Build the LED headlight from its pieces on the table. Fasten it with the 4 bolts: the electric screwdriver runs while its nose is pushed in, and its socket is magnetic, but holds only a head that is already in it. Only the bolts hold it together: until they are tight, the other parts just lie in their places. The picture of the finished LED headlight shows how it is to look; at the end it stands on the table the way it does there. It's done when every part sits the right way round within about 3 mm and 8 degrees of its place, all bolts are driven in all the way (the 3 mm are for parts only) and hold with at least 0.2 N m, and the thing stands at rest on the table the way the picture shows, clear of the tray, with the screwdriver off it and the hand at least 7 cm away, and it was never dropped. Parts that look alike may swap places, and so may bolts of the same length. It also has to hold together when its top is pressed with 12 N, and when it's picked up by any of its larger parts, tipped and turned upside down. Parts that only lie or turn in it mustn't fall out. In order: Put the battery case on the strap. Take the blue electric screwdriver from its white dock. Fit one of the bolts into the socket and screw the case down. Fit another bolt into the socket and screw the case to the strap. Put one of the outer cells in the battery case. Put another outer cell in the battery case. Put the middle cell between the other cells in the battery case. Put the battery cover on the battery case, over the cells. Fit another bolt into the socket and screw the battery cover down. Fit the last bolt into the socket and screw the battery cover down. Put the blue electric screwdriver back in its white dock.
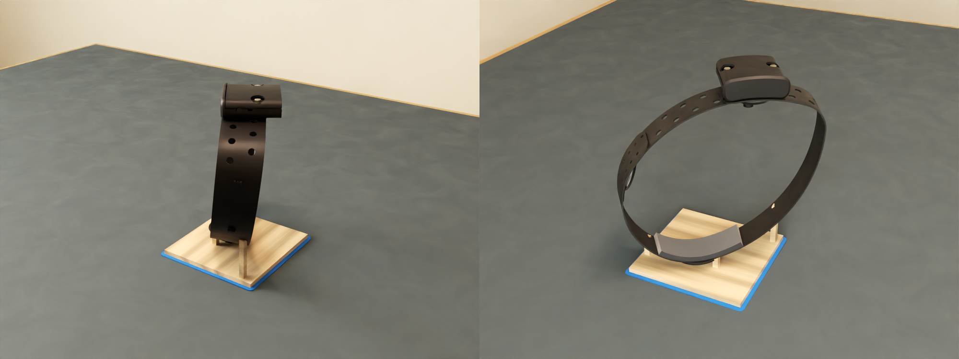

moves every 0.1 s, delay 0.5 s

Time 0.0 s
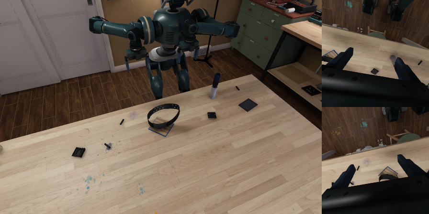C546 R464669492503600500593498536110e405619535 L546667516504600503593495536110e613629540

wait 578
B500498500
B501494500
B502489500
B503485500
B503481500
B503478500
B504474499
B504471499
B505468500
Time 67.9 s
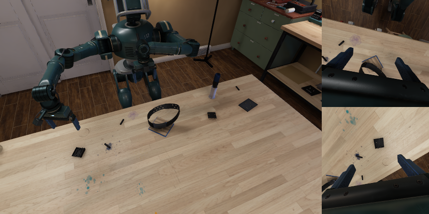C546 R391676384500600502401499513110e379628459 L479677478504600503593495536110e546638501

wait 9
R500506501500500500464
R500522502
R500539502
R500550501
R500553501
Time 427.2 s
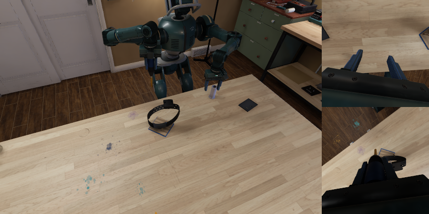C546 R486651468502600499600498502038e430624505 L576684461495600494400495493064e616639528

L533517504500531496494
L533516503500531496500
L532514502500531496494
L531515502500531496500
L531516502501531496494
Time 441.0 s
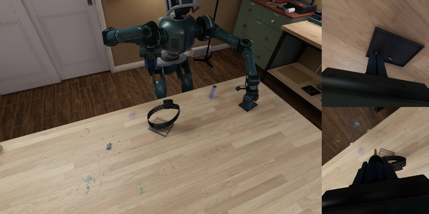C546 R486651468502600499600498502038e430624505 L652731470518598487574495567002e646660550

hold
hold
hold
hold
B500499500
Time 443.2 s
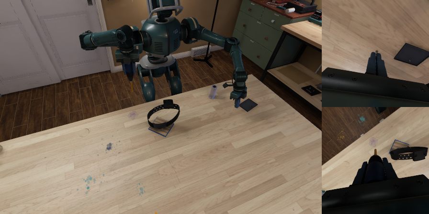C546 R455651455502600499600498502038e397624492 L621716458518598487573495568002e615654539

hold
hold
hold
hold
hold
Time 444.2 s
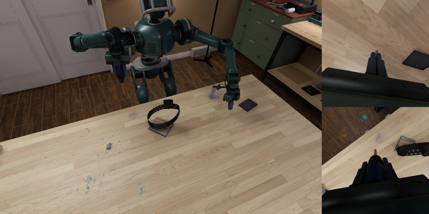C546 R446651452502600499600498502038e390624489 L613716455518598487573495568002e608654536

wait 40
R508500503500499500500 L491499502500498504500
R523501507500498500500 L474496505501493511500
R538502512500497500500 L458494507501489517500
R548502514500496500500 L448494508501487521500
R552502516500496500500e531483486 L443494509501487523500
R552501517500496500500 L442492509502487524500
R551501518500496499500 L441491509502486524500
R550502517501496499500e537486489 L441490510503486524500
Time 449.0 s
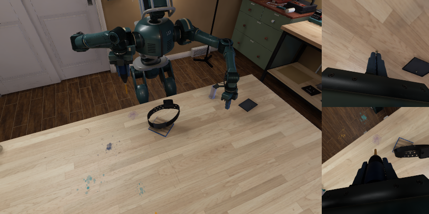C546 R455652454502600499600498505038e395622486 L603715456505599489567505574002e609654537

R550503516501496499500 L443489510505487524500
R550504515500496499500 L444488510506488524500
R544507513500496499500 L443489510507489523500
R532511510500497500500e527497496 L443489510508489523500
R518509506 L443488509509490523500
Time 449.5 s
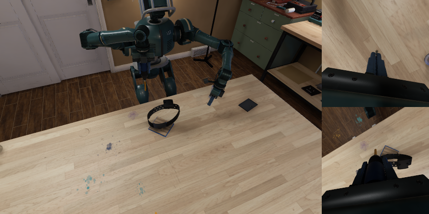C546 R482654463502600500599498512038e413614479 L572711461467594489540525588002e611658540

R507504502 L444487509510491524500e495515498
R501500500 L444486509511491524500
L444487509511491523500
L447486508510492522500
L451486506509493520500
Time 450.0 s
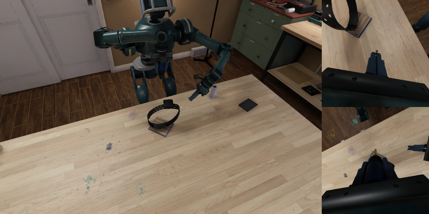C546 R501658469502600500598498518038e429611476 L542705466434574490510522597002e610666541

L459487504507495514500
L467489501504497508500
L479493500
L491497500
L498499500
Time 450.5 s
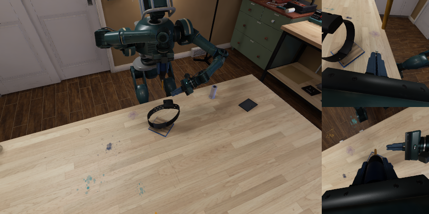C546 R502659469502600500598498518038e430611476 L513697470411544489489503599002e605675539

hold
hold
hold
hold
hold
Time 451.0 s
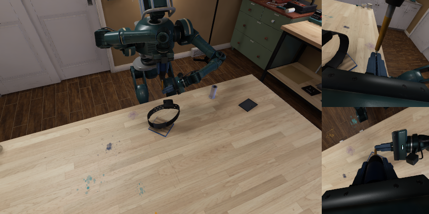C546 R502659469502600500598498518038e430611476 L503694470408538488487498599002e601677535

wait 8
R500500501
R499501501
R498501501
hold
hold
hold
hold
hold
hold
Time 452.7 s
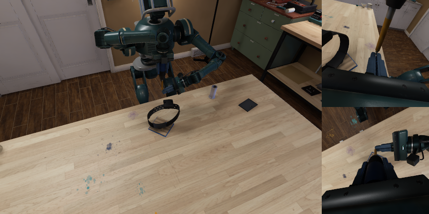C546 R501659469502600500598498518038e429611476 L503694470408538488487498599002e601677535

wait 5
R500499500
hold
R500500500
R500501500
R500501499
hold
R501500499
R501501500
R501501501
hold
R500499502
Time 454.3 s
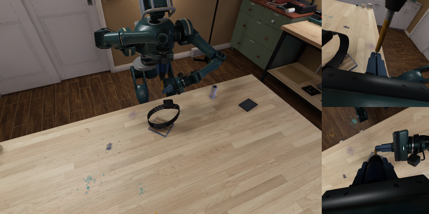C546 R501660469502600500598498518038e429612475 L503694470408538488487498599002e601677535

R499500502
R498500501
hold
R499500499
hold
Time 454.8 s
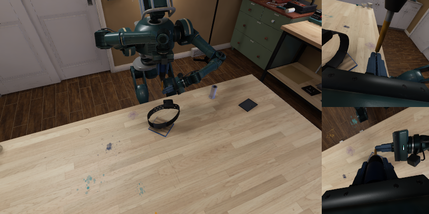C546 R501660469502600500598498518038e429612475 L504694470408538488487498599002e601677535

R500500498
hold
R501500499500501500500
R501500501499506500500
R501500501499511500500
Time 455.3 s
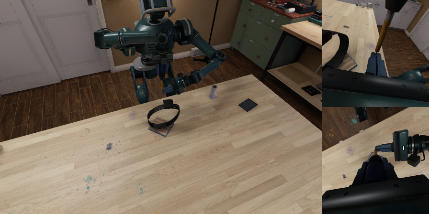C546 R501660469503600500598497518038e429612475 L503694470408538488487498599002e601676535

R500500501499516500500
R500499500500519500500
R500499500500520500500
R501500500500520500500
R501500500499520500500
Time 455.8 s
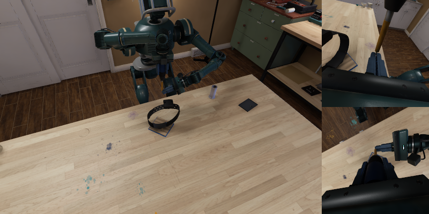C546 R501660469502600500599498512038e429612475 L503694470408538488487498599002e601676535

R500499500499519500500
R500499500500515500500
R500500500500511500500
hold
hold
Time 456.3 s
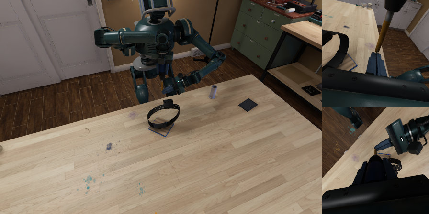C546 R502660470502600499597498478038e429610476 L503694470408538488487498599001e601676535

hold
hold
hold
hold
hold
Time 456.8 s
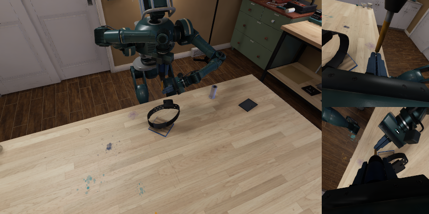C546 R502660470502600498591498458038e429609477 L503694470408538488487498599002e601676535

L500499500500500501500
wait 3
R500500500500499500500
R500500500500494500500
R500500500500487500500
R500499500500481500500
R499500500500478500500
R499500500500477500500
R499500500500477500500
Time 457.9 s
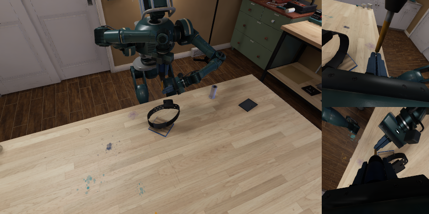C546 R502660470502600498592498460038e429609477 L503694470408538488487498599002e601677535

R500500500500477500500
R500500500500476500500
R500499500500476500500
R500499501500477500500
R500500501500477500500
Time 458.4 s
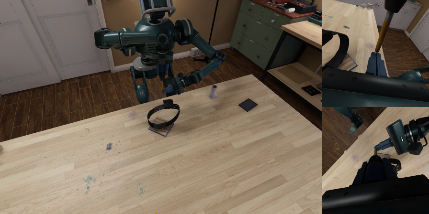C546 R501660470502600500600498495038e429613475 L503694470408538488486498599001e601677535

R500500500500477499500
R499500500500477499500
R499499500500478500500 L500500501500500500490
R500499500500482500500 L500500501500500500505
R500500500500488500500
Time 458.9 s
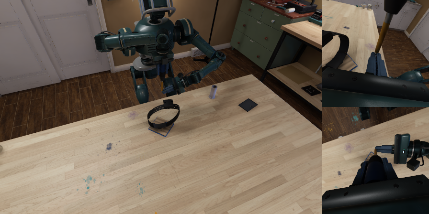C546 R501660469502600501593498537038e430616473 L503693470408537488487498599001e601677535

R500500500500494500500
L500500500500500500490
hold
hold
hold
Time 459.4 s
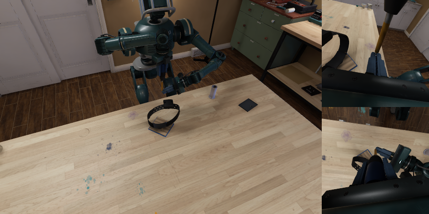C546 R501661468502600502572497569038e430619472 L504694470408538488487498599001e601677536

L500499500
hold
hold
hold
L499500500500500500515
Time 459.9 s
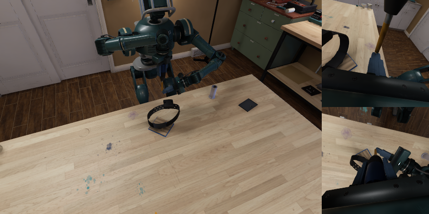C546 R501661468502600502570497571038e430619472 L504694470408538488487498599000e601677535

hold
hold
hold
hold
hold
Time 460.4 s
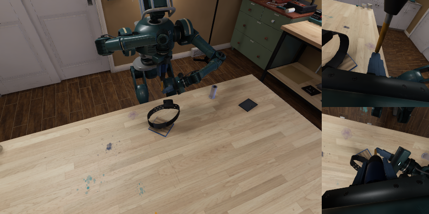C546 R501661468501600502570498571038e430619472 L504694470408538488487498599000e601677535

hold
hold
hold
hold
hold
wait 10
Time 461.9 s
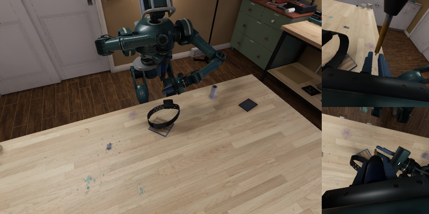C546 R501661468502600502570497571038e430619472 L503694470408538488487498599015e601677535

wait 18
R500498500
R500496501
R500494501
R500493501
R501489501500502500500 L508501501
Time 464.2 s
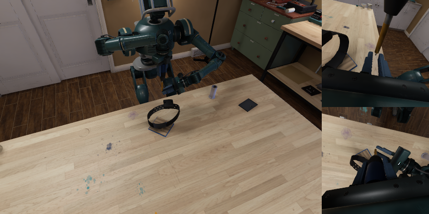C546 R501661468502600502570497571038e430619472 L503694470408538488487498599015e601677535

R503482502500505500500 L519502502499500499495
R509473499499510500500 L521499499493499495500
R515466493499515500500 L514493492484497489497
R517472479500517500500 L507488485477496484500
R515486464500516499500 L504485481475496482497
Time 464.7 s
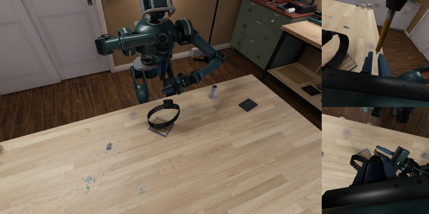C546 R501659468502600502570497571038e430618472 L504694470408538488487498599015e602677536

R514497455499516499500e523499500 L502484480474496481500
R514500453499515500500 L502483480474495481500
R514501455499514500500 L503483481473495481500
R512504458499513500500 L504483481473496481500
R508509469499510500500 L503483480474496481500
